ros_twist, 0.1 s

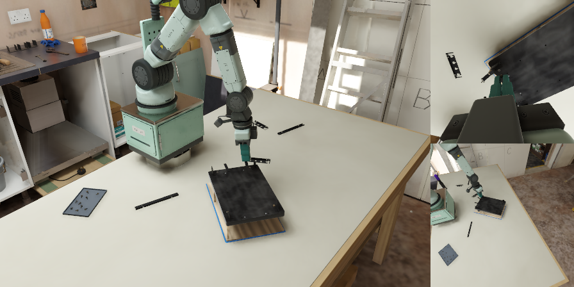R 383 36 126, 8 5 -100, 53 -85 0, 6. Camera 1074 -875 838, -59 64 -50, 75 66 -3

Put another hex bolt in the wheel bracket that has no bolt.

twist: {linear: {x: -0.011, y: 0.039, z: -0.076}, angular: {x: 0.00, y: 0.00, z: 0.00}}
gripper: {position: 0.000}
